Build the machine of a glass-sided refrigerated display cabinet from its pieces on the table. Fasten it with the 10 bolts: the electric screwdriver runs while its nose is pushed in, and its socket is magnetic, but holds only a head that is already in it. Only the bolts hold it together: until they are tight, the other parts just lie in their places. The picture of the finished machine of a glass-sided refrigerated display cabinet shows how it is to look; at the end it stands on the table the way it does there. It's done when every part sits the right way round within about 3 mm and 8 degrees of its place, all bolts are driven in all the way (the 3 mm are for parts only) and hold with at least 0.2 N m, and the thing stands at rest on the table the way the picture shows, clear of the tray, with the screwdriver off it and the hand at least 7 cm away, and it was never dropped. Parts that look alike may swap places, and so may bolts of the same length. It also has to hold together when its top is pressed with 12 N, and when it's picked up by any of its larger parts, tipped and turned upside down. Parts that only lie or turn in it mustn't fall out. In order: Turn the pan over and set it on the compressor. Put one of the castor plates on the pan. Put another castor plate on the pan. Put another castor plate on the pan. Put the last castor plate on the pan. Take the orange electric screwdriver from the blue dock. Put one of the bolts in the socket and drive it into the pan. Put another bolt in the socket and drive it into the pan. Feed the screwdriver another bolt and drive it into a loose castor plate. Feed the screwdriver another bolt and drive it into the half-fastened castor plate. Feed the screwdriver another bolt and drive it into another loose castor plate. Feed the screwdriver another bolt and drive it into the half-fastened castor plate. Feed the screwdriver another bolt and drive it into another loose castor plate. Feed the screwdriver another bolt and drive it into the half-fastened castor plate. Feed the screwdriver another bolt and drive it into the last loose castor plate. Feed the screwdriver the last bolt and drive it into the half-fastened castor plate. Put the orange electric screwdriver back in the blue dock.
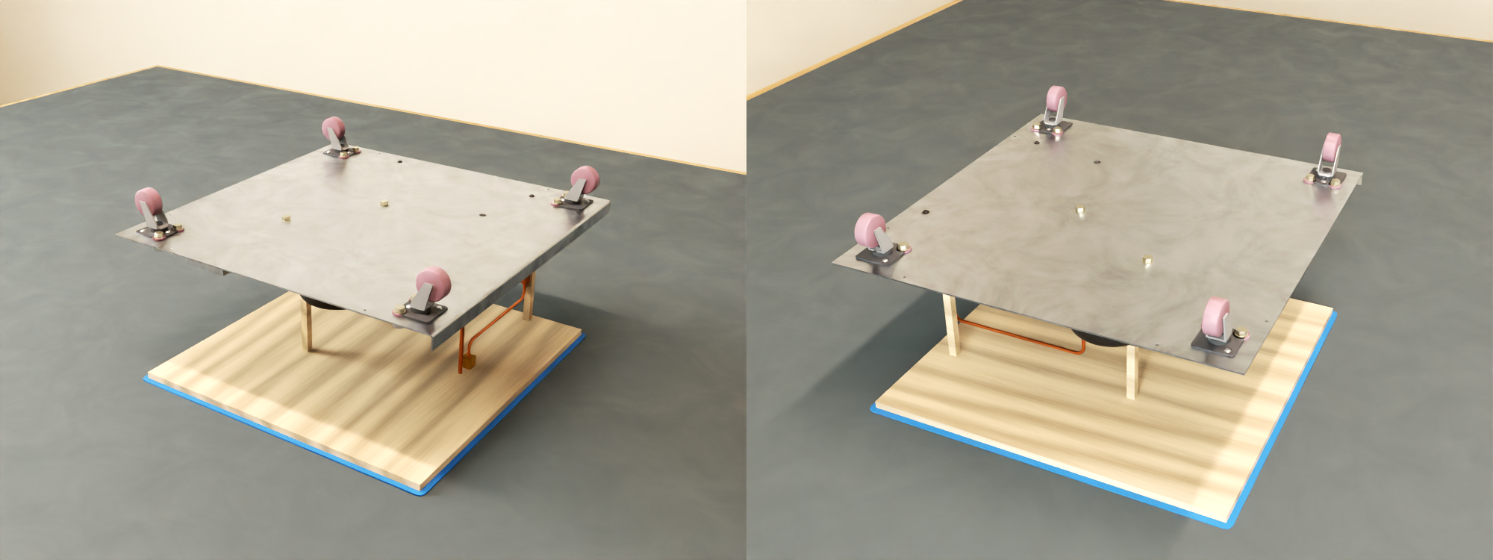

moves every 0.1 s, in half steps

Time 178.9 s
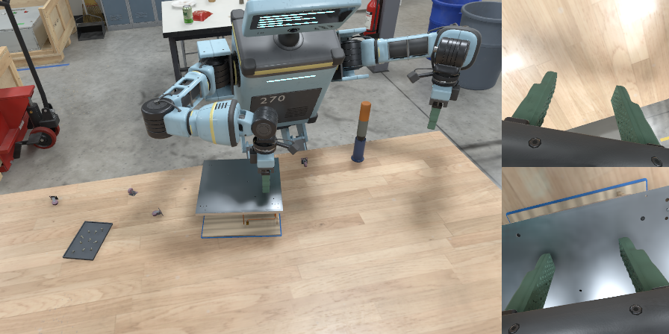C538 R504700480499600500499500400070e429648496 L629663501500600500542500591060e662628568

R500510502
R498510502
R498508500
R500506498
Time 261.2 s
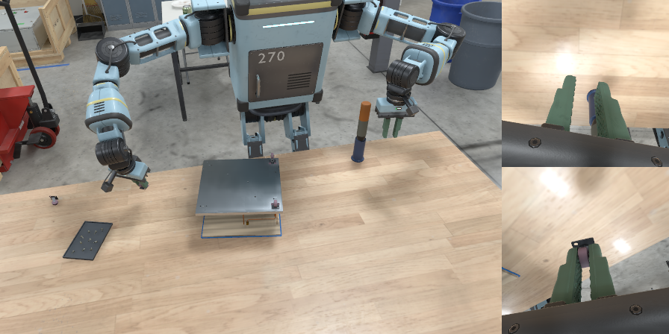C538 R405710495513591540405500532010e391618537 L606685517500600500400500500022e659629574

R578464442500486500500
R578462442500486498500
R580462442500486498500
R581462440500486500500
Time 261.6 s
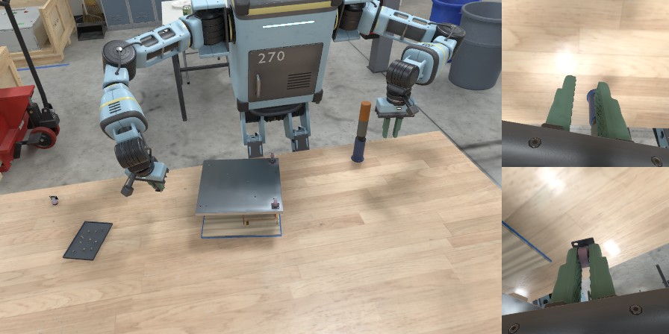C538 R422702482510591541402500522010e399617526 L606685517500600500400500500022e659629574

R579462440500486500500
R580464442500486500500
R582466444500486500500
R582474444500486500500
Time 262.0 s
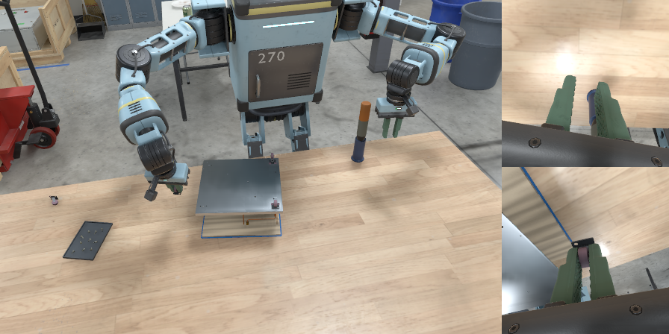C538 R440694469505591542401500512010e413616514 L606685517500600500400500500022e659629574

R580484444502486500500
R571498450502486500500
R558510458500488500500
R536520474
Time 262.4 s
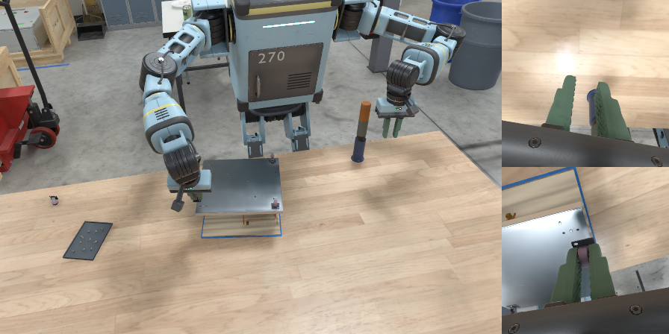C538 R455693458501590543400500502010e433619505 L606685517500600500400500500022e659629574

R518526489500498500500
R505522495
R502516498
hold
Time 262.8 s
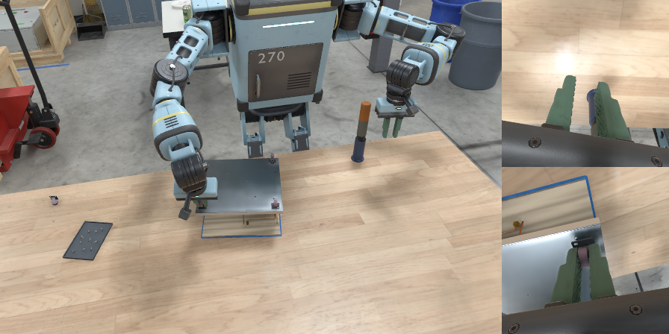C538 R457697457501590543400500501010e438623503 L606685517500600500400500500022e659629574

hold
R500500500
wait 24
R500502502
R500504502
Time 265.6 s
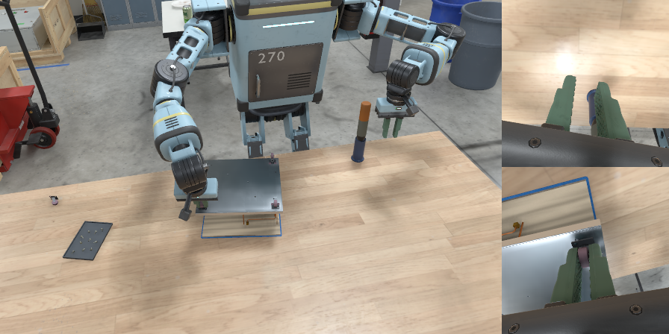C538 R458698457501590543400500501010e438623503 L606685517500600500400500500022e659629574

R498506502
hold
R500504500
hold
